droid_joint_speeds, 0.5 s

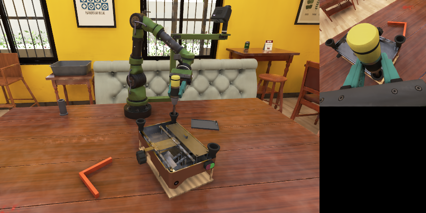R joints -42 0 15 125 -86 81 -83, 316 162 244, 72 -41 -56, -50 -87 -1, 37. Camera 1075 -6 535, -90 12 -42, 13 99 1

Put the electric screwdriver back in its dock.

[0.04, -0.15, -0.03, -0.17, 0.07, 0.13, -0.36, 0.71]
